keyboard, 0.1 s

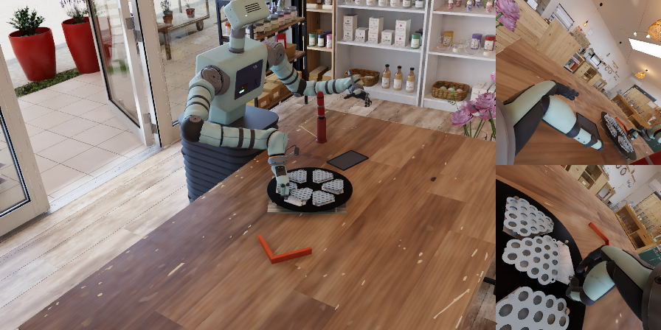R 63 968 1518, 0 100 3, 9 3 -100, 6, tips 15 26 91, 15 52 92, 5 37 62. L 416 852 2083, -60 3 -80, -80 -10 59, 81, tips 13 10 103, 18 -88 105, 4 -90 106. Base. Camera 1007, -3 48 88, 100 7 0

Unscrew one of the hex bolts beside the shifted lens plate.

R> x3 thumb 0 2 0 index 0 -4 0
